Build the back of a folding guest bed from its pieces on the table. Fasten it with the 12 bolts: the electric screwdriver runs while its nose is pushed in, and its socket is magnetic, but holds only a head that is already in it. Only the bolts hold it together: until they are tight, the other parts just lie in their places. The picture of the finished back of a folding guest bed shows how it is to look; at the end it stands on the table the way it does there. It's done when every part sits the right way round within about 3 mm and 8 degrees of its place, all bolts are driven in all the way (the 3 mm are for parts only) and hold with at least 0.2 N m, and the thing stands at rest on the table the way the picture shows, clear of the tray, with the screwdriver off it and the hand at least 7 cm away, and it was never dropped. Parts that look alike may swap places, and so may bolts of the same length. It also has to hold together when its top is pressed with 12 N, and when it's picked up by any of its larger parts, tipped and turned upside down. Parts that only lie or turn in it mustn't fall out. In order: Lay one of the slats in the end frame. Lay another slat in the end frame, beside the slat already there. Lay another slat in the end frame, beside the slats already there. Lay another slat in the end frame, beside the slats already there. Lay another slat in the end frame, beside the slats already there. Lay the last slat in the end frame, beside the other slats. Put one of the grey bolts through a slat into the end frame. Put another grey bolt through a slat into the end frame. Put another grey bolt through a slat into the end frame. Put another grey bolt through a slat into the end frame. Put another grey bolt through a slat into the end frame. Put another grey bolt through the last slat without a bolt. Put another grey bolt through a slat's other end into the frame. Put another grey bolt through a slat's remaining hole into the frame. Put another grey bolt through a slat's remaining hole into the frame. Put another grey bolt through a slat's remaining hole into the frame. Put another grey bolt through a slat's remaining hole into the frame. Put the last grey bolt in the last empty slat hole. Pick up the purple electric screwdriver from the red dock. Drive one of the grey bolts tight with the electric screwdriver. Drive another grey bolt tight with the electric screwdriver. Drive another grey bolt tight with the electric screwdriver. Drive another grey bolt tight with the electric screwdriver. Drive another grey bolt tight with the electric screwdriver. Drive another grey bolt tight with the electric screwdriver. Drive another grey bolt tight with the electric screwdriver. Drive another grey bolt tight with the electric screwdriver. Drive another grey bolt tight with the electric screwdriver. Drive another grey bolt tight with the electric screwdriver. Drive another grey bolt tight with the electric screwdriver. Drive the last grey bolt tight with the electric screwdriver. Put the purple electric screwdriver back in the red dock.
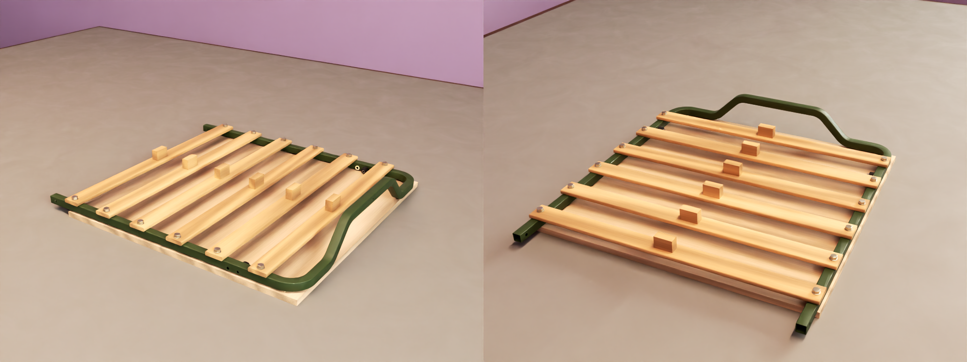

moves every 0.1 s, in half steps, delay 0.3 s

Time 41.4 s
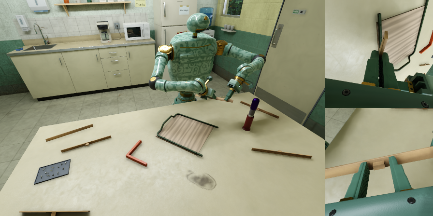C534 R583638488562563546570482431027e485611496 L601634471448577463437436455004e678594545

R500498502498500500494
hold
R498500502500498500494
hold
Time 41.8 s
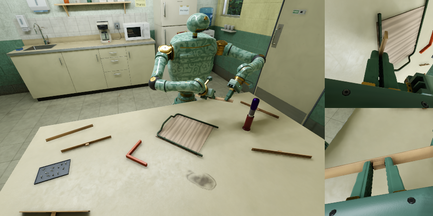C534 R583637488562564546570482431017e485611496 L601634471448577463437436455004e678594545

hold
R500498502500500500500
hold
hold
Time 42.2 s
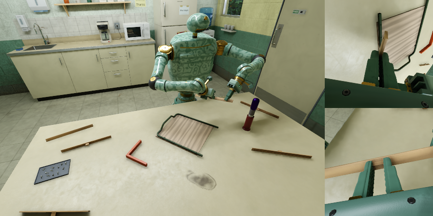C534 R583637488562564546570481431017e485611496 L601634471448577463437436455004e678594545

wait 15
L500498500500500500516
hold
hold
R498500500
hold
hold
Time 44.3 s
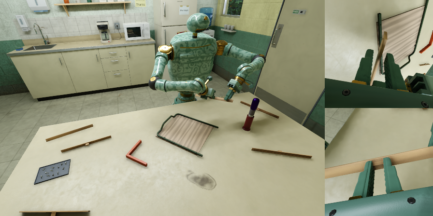C534 R583637488562564546571482432017e485611496 L601634471448577463437436455020e678594545

L503494505500500500540
L510484510500500500540
R498498500500502502500 L526474517500500498539
R496500499500504502500 L545464525503500495500
